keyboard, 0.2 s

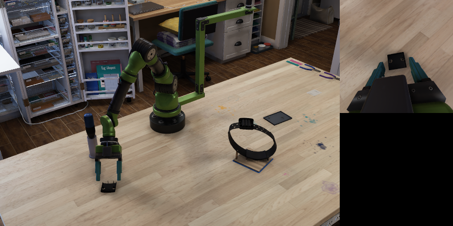R -259 962 1132, 0 74 -68, -100 0 -1, 69. Camera 1757, -1 52 86, 100 3 0

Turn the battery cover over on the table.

> d1 f8 i1
